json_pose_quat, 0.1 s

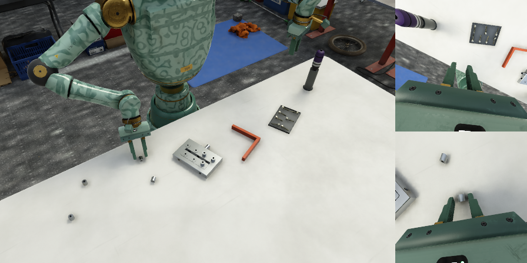R 354 -344 25, 49 -14 -86, -25 -97 1, 32. L 400 361 267, 0 0 -100, 30 -95 -1, 24. Base. Camera 1048 -539 911, -56 37 -74, 55 83 0
{"right": {"position": [0.354, -0.344, 0.025], "rotation": [0.040, 0.957, -0.121, 0.261], "gripper": 0.032}, "left": {"position": [0.400, 0.361, 0.267], "rotation": [0.003, -0.989, -0.150, 0.001], "gripper": 0.024}, "base": [0.000, 0.000, 0.000]}

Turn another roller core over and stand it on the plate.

{"right": {"position": [0.357, -0.345, 0.025], "rotation": [0.027, 0.974, -0.124, 0.186]}, "left": {"position": [0.400, 0.360, 0.267]}}
